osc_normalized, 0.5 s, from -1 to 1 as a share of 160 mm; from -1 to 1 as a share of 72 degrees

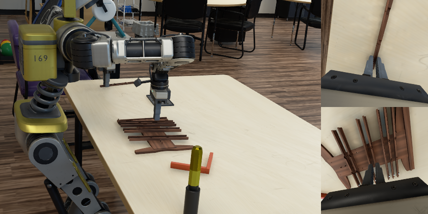R 377 -50 830, -1 1 -100, 17 99 0, 8. L 339 560 772, 1 0 -100, 17 -99 0, 9. Base. Camera -263 -1587 1481, 37 86 -34, 93 -37 7

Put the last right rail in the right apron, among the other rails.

[-0.004, 0.009, 0.027, 0.007, 0.000, 0.000, 0.21, 0.000, 0.002, -0.003, 0.001, 0.003, 0.000, 1.00, 0.000, 0.000, 0.000]
